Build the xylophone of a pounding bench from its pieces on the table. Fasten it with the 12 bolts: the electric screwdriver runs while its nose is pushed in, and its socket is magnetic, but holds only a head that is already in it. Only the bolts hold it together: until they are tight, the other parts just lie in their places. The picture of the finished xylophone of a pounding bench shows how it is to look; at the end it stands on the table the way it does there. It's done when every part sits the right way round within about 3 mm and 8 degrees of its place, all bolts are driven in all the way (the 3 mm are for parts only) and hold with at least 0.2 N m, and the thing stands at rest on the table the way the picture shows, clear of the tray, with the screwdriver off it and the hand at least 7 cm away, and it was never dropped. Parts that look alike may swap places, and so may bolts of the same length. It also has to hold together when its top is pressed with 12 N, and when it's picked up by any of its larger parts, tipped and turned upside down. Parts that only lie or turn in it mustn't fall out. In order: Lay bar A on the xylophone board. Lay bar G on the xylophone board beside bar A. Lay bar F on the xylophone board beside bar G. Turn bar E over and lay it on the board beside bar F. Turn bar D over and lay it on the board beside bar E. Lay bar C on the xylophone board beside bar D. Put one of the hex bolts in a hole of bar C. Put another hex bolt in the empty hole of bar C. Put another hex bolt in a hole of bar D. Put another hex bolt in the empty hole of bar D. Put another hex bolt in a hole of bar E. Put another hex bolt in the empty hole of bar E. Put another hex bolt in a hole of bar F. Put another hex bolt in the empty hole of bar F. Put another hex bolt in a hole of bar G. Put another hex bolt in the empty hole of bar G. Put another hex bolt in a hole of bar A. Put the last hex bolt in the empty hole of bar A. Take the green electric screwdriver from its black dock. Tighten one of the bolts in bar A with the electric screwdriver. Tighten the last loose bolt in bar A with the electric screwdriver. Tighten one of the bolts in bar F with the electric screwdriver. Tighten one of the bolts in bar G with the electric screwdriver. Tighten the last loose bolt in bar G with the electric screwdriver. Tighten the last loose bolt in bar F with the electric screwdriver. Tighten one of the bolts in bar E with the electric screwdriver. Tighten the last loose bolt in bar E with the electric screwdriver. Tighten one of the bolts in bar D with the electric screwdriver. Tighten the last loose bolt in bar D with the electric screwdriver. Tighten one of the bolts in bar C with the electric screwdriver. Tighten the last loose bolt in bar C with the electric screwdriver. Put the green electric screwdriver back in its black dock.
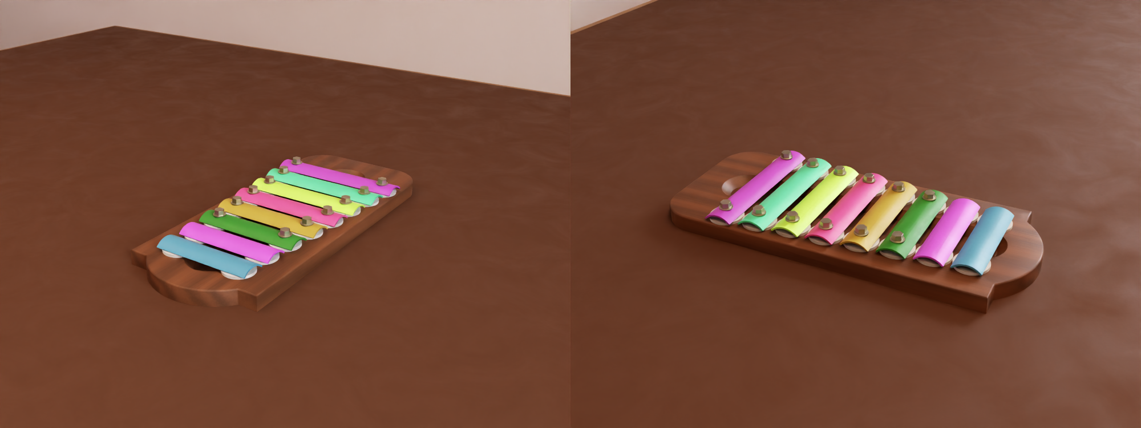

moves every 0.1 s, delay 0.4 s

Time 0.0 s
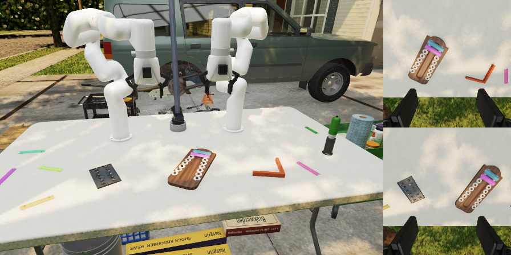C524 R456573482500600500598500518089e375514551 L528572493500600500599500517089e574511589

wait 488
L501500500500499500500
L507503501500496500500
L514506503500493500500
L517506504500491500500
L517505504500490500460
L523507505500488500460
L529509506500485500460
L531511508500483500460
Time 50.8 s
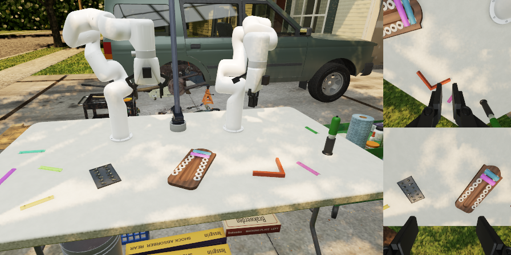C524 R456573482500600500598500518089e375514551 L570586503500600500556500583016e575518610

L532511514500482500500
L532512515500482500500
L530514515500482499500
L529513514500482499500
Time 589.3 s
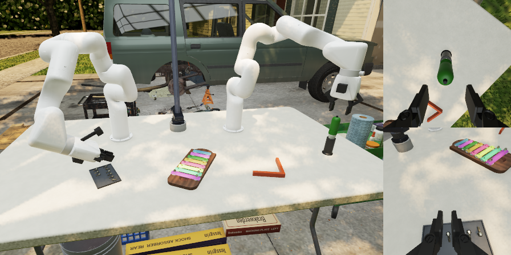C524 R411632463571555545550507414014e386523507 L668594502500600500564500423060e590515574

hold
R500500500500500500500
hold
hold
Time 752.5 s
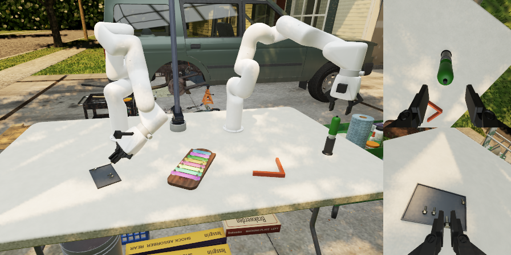C524 R418634464429559463436467569011e418513534 L668594502500600500564500423060e590515574

R530500503515490500500
R529500503515490499500
R529499504515489499500
R529499504514488499500
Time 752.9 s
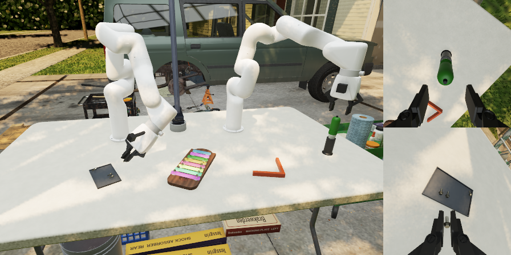C524 R431634465434567468427452549011e419513535 L668594502500600500564500423060e590515574

R530499503514488498500
R530500503514489498500
R532500504514488498500
R531500505514487498500
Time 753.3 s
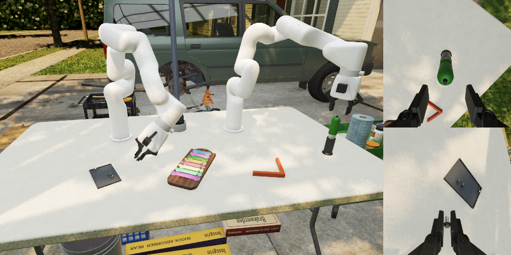C524 R444633467439575473421444524011e422514534 L668594502500600500564500423060e590515574

R531499503513487498500
R529499501513487498500
R530499501513487497500
R530500502512487497500
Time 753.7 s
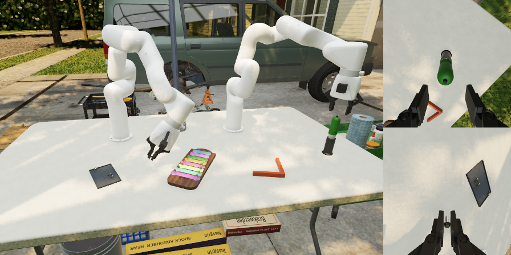C524 R458633468446581479417444496011e426516533 L668594502500600500564500423060e590515574

R530501504512486497500
R529502504512486496500e511506497
R529501503511487496500
R530501503511486496500
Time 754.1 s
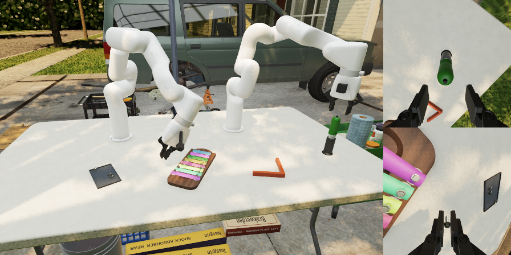C524 R471633469452587486419450469011e430518531 L668594502500600500564500423060e590515574

R530501503511486495500
R529502502511485495500
R529503502510485495500
R529504504510486494500
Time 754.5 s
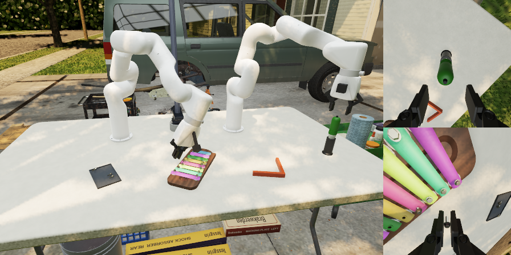C524 R485634471460591492426462444011e435521529 L668594502500600500564500423060e590515574

R529504504510486494500
R530503504509485494500
R528504505508485494500
R527506503508486494500
